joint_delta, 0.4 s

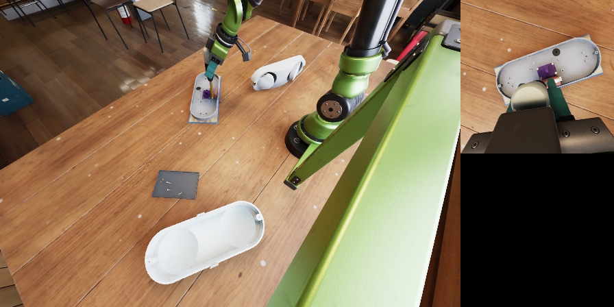R joints 9 12 14 116 11 34 -50, 440 70 157, 41 23 -88, 49 -87 0, 34. Camera 21 451 527, 30 -36 -88, -77 -64 0

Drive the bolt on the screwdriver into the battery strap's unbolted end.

R507493501508508500488466
